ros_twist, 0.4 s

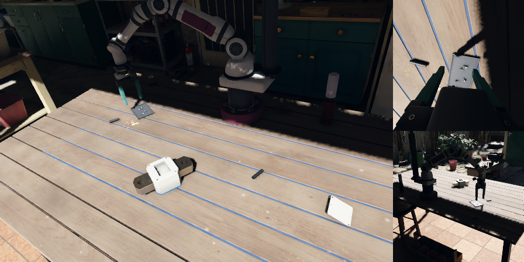R 152 -466 61, 0 1 -100, -93 36 1, 63. Camera 872 454 650, -63 -51 -59, -54 83 -14

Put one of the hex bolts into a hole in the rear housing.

twist: {linear: {x: 0.009, y: 0.022, z: -0.003}, angular: {x: 0.00, y: 0.00, z: -0.59}}
gripper: {position: 0.055}
